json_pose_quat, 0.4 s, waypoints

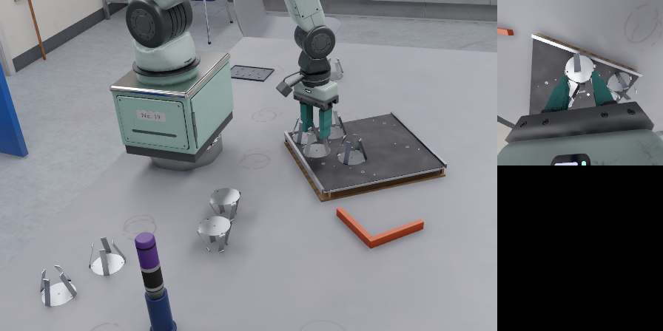R 364 -12 122, 0 0 -100, -91 42 0, 43. Camera 714 -1230 812, -34 78 -52, 93 36 -7
{"arm": {"position": [0.364, -0.012, 0.122], "rotation": [0.002, -0.538, 0.843, 0.000], "gripper": 0.043}}

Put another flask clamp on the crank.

{"arm": {"position": [0.342, 0.041, 0.109], "rotation": [0.000, -0.636, 0.772, 0.001], "gripper": 0.033}}
